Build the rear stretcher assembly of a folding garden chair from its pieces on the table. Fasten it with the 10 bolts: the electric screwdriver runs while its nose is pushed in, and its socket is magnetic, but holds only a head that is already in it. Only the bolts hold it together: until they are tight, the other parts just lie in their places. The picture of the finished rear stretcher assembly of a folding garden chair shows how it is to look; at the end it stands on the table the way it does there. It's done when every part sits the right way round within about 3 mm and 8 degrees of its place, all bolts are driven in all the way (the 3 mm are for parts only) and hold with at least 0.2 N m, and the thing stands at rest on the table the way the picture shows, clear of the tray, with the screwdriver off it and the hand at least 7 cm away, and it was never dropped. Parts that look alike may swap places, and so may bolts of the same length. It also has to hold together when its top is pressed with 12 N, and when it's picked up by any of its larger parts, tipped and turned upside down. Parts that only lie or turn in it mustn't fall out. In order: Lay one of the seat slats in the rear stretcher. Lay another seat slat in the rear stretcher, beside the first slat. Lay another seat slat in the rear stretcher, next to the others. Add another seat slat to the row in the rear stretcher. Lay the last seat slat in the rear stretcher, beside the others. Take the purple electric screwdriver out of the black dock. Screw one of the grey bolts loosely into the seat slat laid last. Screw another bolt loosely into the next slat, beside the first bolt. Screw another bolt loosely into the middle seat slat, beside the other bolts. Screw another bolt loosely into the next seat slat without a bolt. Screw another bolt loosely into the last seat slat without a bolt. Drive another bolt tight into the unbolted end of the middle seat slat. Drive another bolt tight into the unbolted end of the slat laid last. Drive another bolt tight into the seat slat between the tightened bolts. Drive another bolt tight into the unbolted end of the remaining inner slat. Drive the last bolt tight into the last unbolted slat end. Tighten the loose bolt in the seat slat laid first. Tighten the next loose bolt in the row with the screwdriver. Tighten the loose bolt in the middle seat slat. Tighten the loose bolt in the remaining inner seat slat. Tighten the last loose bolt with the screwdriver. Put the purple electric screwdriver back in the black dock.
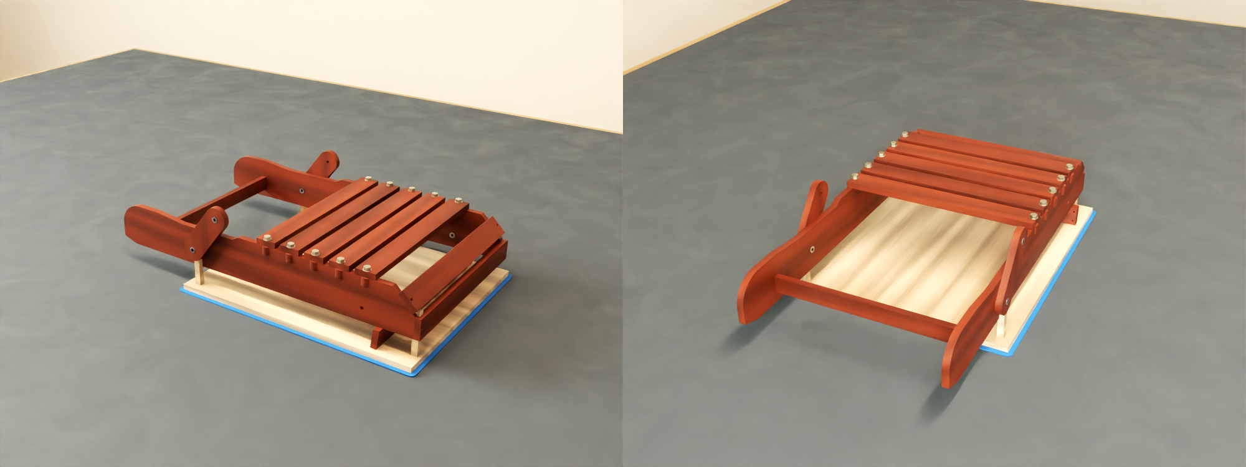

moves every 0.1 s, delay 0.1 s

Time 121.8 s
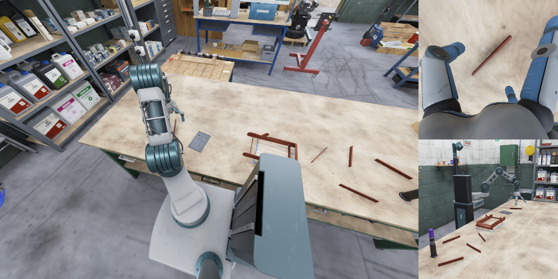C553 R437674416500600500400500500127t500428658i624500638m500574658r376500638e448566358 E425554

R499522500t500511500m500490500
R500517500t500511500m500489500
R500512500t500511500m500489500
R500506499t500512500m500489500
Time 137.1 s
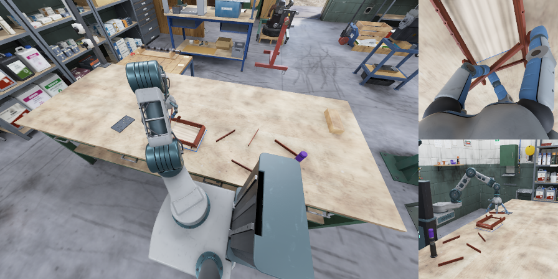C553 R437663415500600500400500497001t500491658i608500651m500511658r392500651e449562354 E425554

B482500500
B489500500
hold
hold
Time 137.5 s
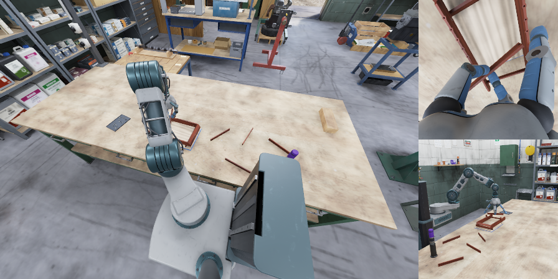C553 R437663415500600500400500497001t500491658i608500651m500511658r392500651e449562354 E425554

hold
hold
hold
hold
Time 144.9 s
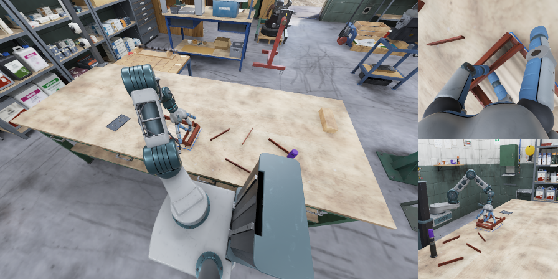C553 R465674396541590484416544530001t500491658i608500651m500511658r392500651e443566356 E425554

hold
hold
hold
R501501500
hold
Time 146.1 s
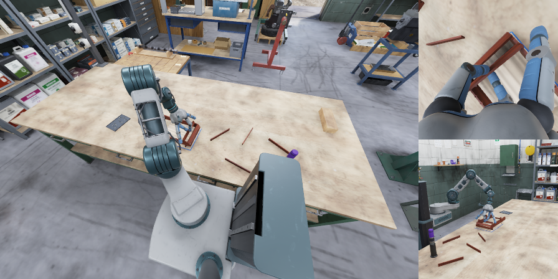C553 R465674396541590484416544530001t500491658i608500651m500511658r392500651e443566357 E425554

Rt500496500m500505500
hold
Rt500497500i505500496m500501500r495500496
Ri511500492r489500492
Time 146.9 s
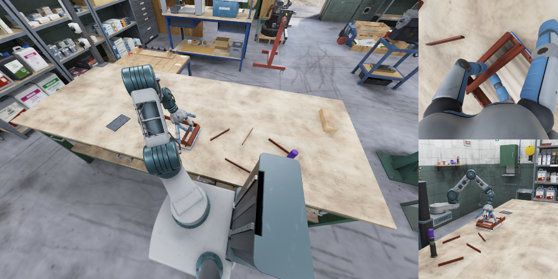C553 R465675396541590484416544530015t500483657i619500642m500517657r381500642e443567357 E425554

R500501500t500493500m500507500
R500502500t500493500i501500499m500508500r499500499
hold
R500501499m500503500
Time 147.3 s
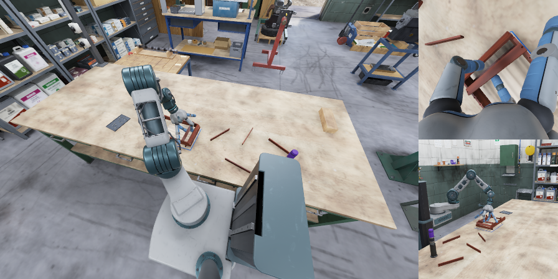C553 R465676396541590484416544530030t500475657i623500639m500524657r377500639e443567357 E425554

hold
R499499500
R498497501
R498495501
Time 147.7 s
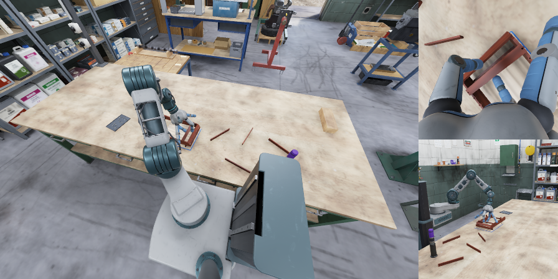C553 R465676396541590484416544530036t500472658i624500639m500527657r376500639e443567357 E425554

R498494500
hold
R499499500
hold
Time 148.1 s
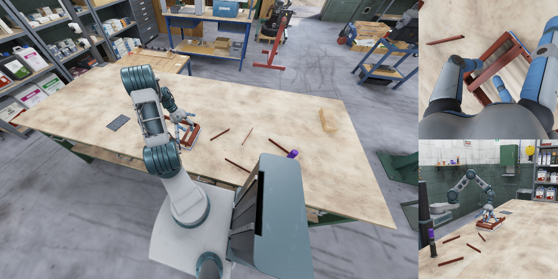C553 R464674396541590484415544530036t500472658i624500639m500527657r376500639e442566356 E425554

hold
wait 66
R500498500501500501500
R500495500502500503500
R500492500502500506500
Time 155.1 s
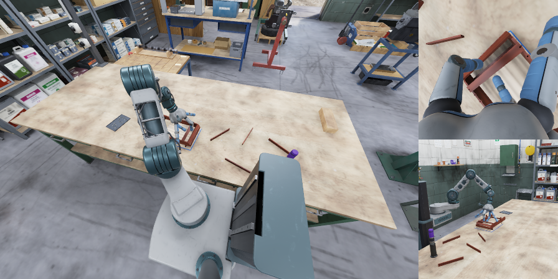C553 R464673396540590485415543531036t500472658i624500639m500527657r376500639e443566356 E425554

R500489500503500509500
R500486500504500511500
R501486500504500512500
R507491501503501509500
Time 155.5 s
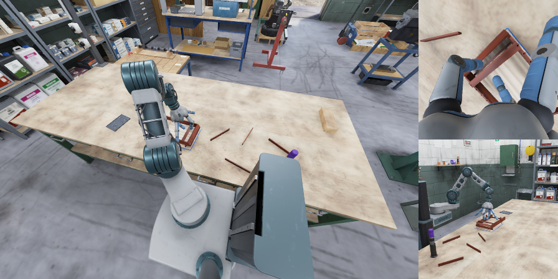C553 R464668396528596490410530533036t500472658i624500639m500527657r376500639e448560350 E425554

R514497501502503506500
R520500501503505506500
R525500501504507507500
R531500501504509508500
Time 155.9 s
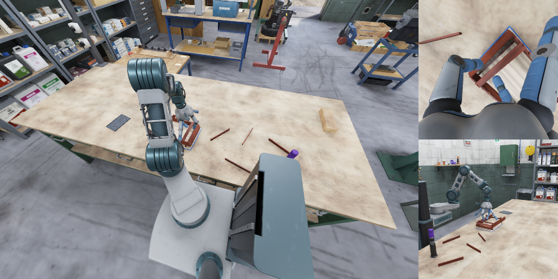C553 R470667397518598494410519539036t500472658i624500639m500527657r376500639e456556347 E425554

R537500501504511508500
R543500502504512507500
R547500503503513507500
R548501504503513506500
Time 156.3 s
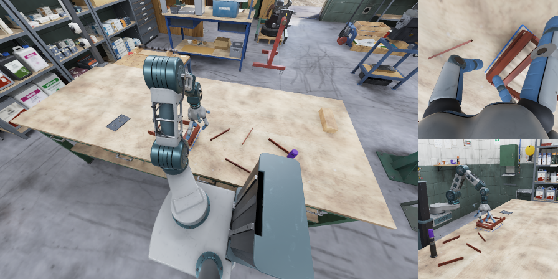C553 R486667397506600498416507554036t500472658i624500639m500527657r376500639e468555346 E425554

R548503504502513505500
R544504503501513503500
R539506502501513501500
R531509501500511500500
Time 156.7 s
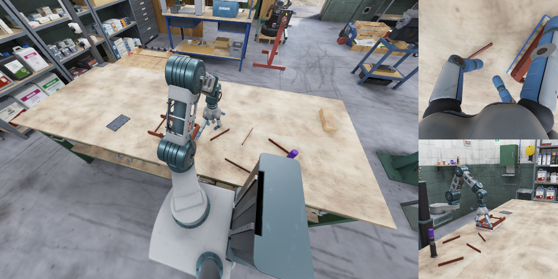C553 R506669398500600500428500569036t500472658i624500639m500527657r376500639e482556348 E425554

R524513501500510500500
R517519500500509499500
R511521500501507499500
R505520500
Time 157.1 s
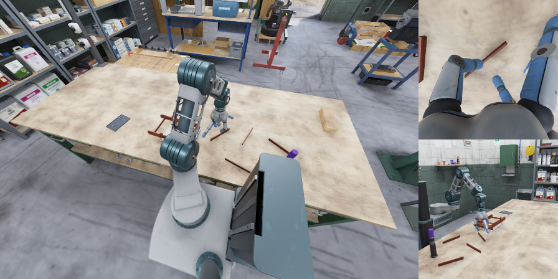C553 R515675398500600499439501579036t500472658i624500639m500527657r376500639e489560352 E425554

R501518500500501500500
R499514500
R499509500
R499505499
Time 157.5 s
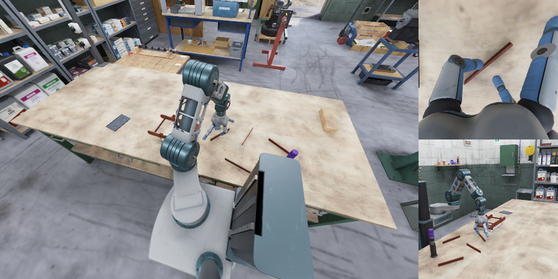C553 R516682399500600499440500580036t500472658i624500639m500527657r376500639e492563356 E425554

hold
hold
R500499500
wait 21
R502501500
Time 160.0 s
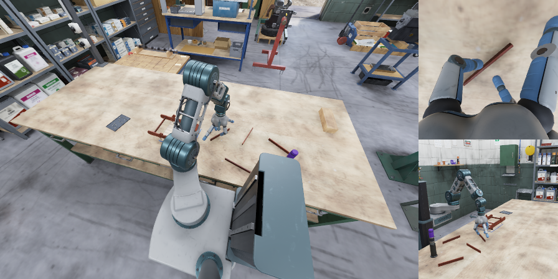C553 R516683398500600500440500580036t500472658i624500639m500527657r376500639e493564357 E425554

R504502500500501500500
R506503501500502500500
R507505502500502500500
R506507501500502500500
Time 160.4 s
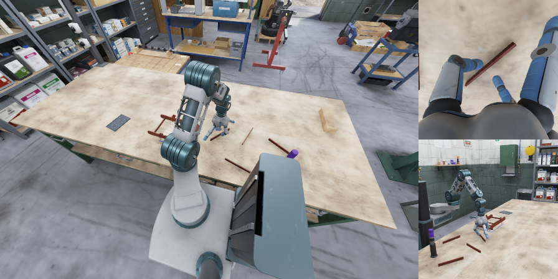C553 R518684399500600500442500581036t500472658i624500639m500527657r376500639e494565357 E425554

R503509500
R500510500500501500500
R499509500
R500507500
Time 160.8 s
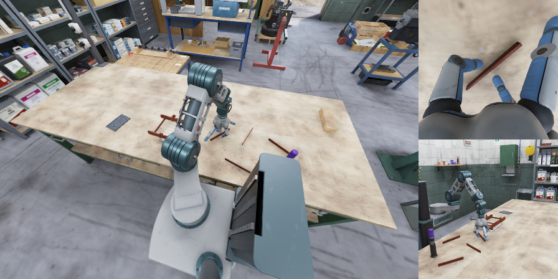C553 R519688399500600499443501582036t500472658i624500639m500527657r376500639e496567359 E425554

R500505500t500503500m500498500
Rt500505500m500495500
Rt500505500
R500500500t500505500m500495500
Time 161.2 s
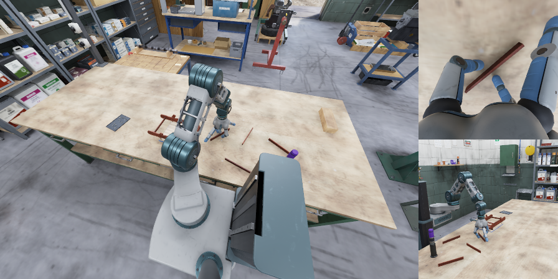C553 R519690399500600499443501582030t500476658i624500639m500525657r376500639e496568360 E425554

Rt500505500m500495500
Rt500505500m500495500
Rt500505500m500495500
Rt500505500m500495500
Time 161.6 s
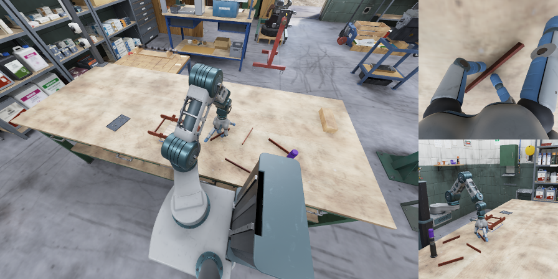C553 R519690399500600499443500582019t500481658i624500639m500519657r376500639e496568360 E425554

Rt500505500m500495500
Rt500506500m500495500
Rt500506500m500495500
Rt500506500m500495500
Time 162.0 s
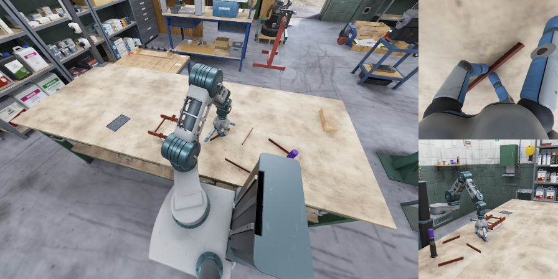C553 R519690399500600499443500582007t500488658i624500639m500514658r376500639e496568360 E425554

Rt500506500m500495500
Rt500502498m500497498
Rt500504497i498500502m500493496r502500502
Ri495500504m500493495r505500504
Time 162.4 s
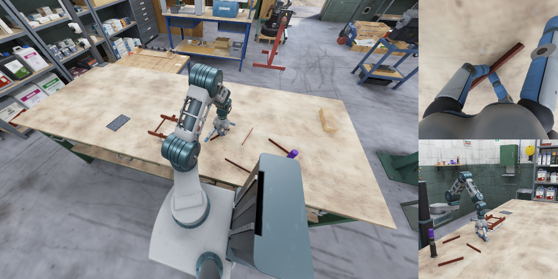C553 R519690399500600499443500582002t500491658i624500639m500512658r376500639e496568360 E425554

Rt500506498i494500506m500491496r507500506
Ri494500505r506500505
Ri493500505m500492497r507500505
R500498500i495500504r506500504
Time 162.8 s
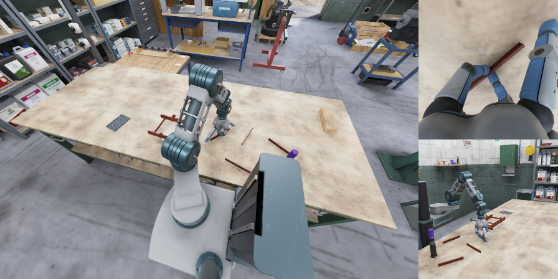C553 R519690399500600499443500582001t500491658i617500644m500511658r383500644e496568360 E425554

R500497500i495500503r505500504
R500494500i495500503r506500504
R500491500i498500502
R500489500i495500503r501500500
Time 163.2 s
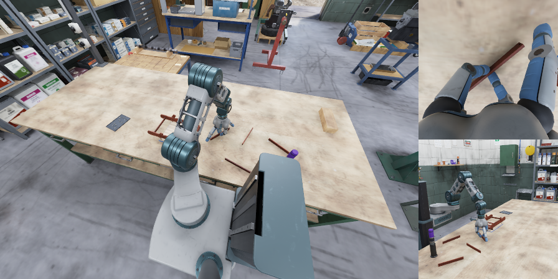C553 R519688399500600500443500582001t500491658i611500648m500511658r390500649e496568360 E425554

R500488500r501500501
R499489500i499500500r502500501
R499491500i499500501
Rr501500500
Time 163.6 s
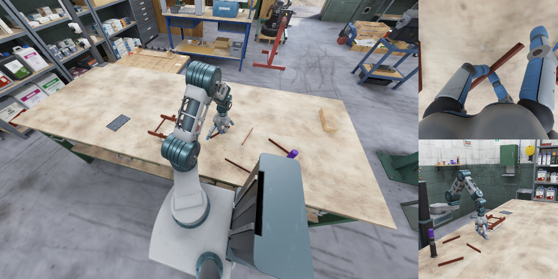C553 R519683399500600500443500582001t500491658i608500650m500511658r392500651e495565358 E425554

R500499499r501500500
Ri500500499
Ri502500498
Ri502500499
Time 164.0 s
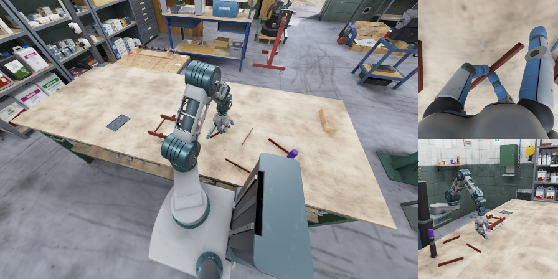C553 R519683399500600499443500582001t500491658i607500651m500511658r394500651e494564357 E425554

Ri499500500r499500500
Ri498500501
Ri500500499
Ri499500500
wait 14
Rm500491495
hold
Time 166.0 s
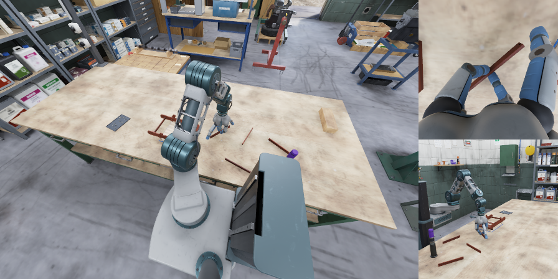C553 R519683399500600499443500582001t500491658i607500651m500511658r393500651e494564357 E425554

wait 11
Rm500492496
hold
hold
hold
hold
hold
hold
hold
hold
R500497500500501500500
R500494499500502500500
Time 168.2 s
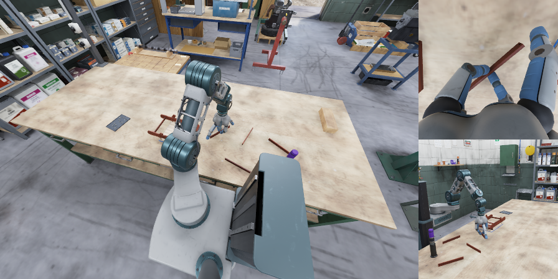C553 R519683399500600499443500582001t500491658i607500651m500511658r393500651e494564357 E425554

R500490499500506500500
R500488499500513500500
R499486500500519500500
R497484500500523500500
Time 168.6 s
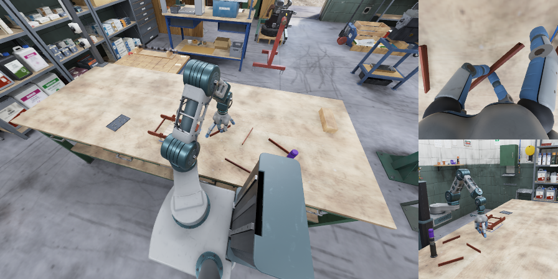C553 R519679399500600500452500588001t500491658i607500651m500511658r393500651e493563355 E425554

R493483500500527499500
R489484500500530498500
R484487499499532497500
R480489499499534496500
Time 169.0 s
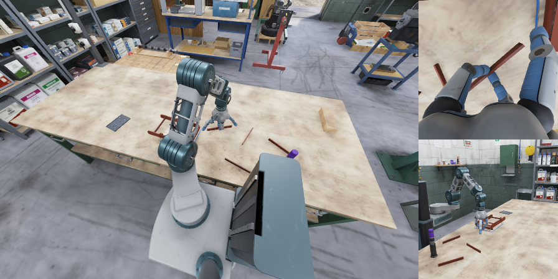C553 R516672399501600500489501599001t500491658i607500651m500511658r393500651e488560352 E425554

R476492500500536495500
R471494500501537494500
R467495500501538493500
R465495500501538493500
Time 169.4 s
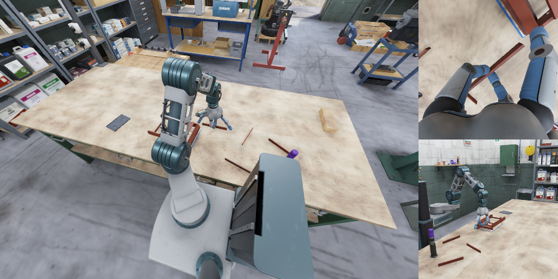C553 R506668399508600497541499591001t500491658i607500651m500511658r393500651e477558350 E425554

R463494500502538492500
R462494499503538491500
R460494499504536490500
R460494500505535490500
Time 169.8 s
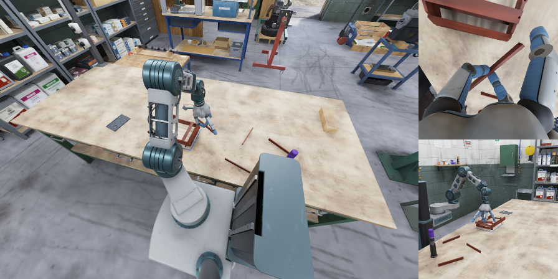C553 R491666399517598493584490554001t500491658i607500651m500511658r393500651e463559348 E425554

R462495500506533490500
R464496499506531490500
R467497499506528490500
R470498500505525490500
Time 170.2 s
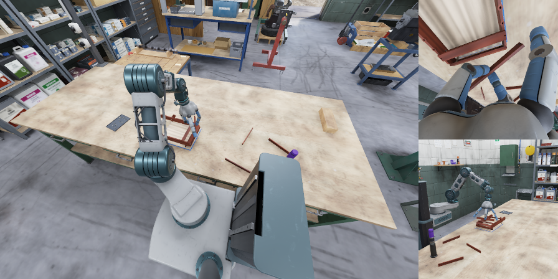C553 R474663398527596489596473506001t500491658i607500651m500511658r393500651e450561348 E425554

R474500500505521491500
R478503499504517491500
R482506498503511492500
R485509499500505494500
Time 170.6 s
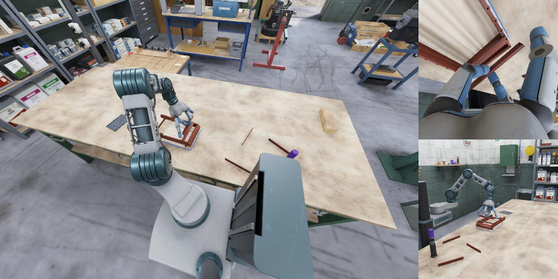C553 R463663398536592486588461473001t500491658i607500651m500511658r393500651e439566349 E425554

R490511500499501495500
R494514500498500496500
R497514500499499497500
R499513500500500498500
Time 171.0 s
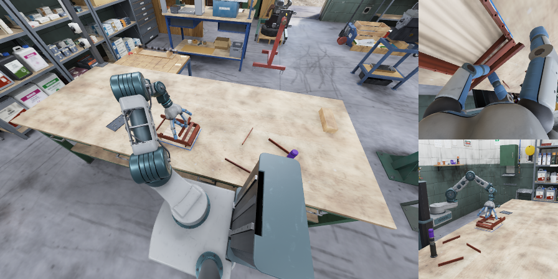C553 R459668398543589483583454470001t500491658i607500651m500511658r393500651e433571353 E425554

R500510500500500499500
R500508499
R500504500
hold
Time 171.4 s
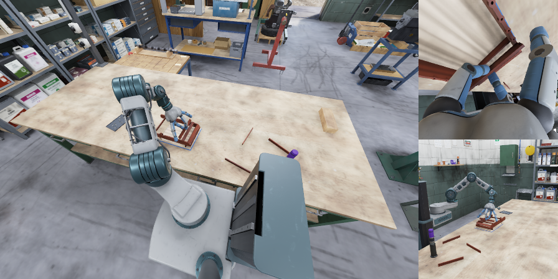C553 R459673398545588483582452470001t500491658i607500651m500511658r393500651e432574355 E425554

R500500500
hold
hold
hold
hold
hold
hold
hold
hold
hold
hold
hold
hold
hold
hold
hold
hold
hold
hold
hold
hold
Rt500506497
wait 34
R500501500
R502503499
R503504498
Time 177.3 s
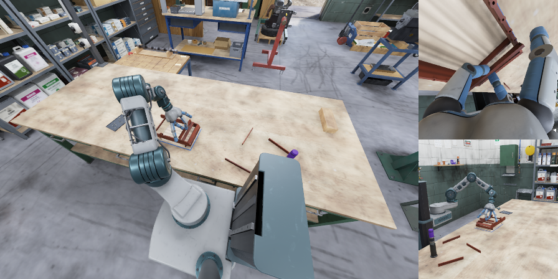C553 R459673398545588483583452470001t500491658i607500651m500511658r393500651e432574355 E425554

R502503499
R500502499
R500502500
hold
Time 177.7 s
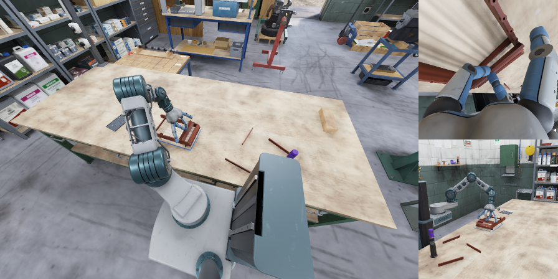C553 R459675398545588483583452470000t500494657i607500651m500508657r393500651e433574355 E425554

hold
hold
hold
hold
hold
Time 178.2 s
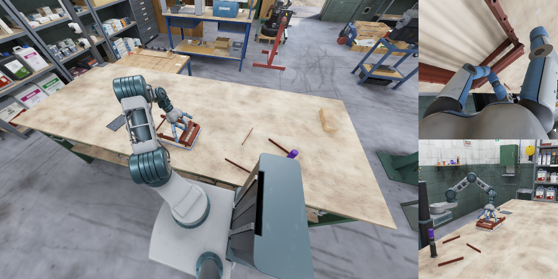C553 R459675398545588483583452470000t500494657i607500651m500508657r393500651e433574355 E425554

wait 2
Rt500502498m500496498
Rt500501499m500498499
R501501499t500499500m500501500
Rt500497500m500503500
R500501500t500495500m500505500
Rt500496500
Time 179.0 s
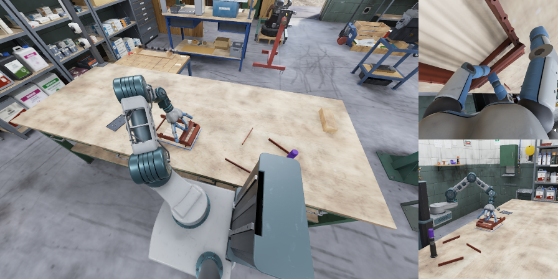C553 R460675397545588483583452470000t500492657i607500651m500510657r393500651e433574355 E425554

Rt500495500i504500498m500502500r496500497
Rt500497501i509500494r490500493
Rt500494501i513500491m500504501r487500491
Rt500494501i512500491m500505501r489500491
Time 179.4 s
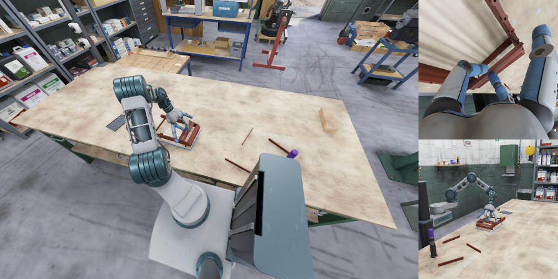C553 R459675397545588483583452470007t500487657i612500648m500513657r387500647e433574355 E425554

R500501500t500496500i509500493r492500493
R500502500t500493500i506500495m500507500
Rt500497500m500503500r497500497
R500501500t500491500m500509500
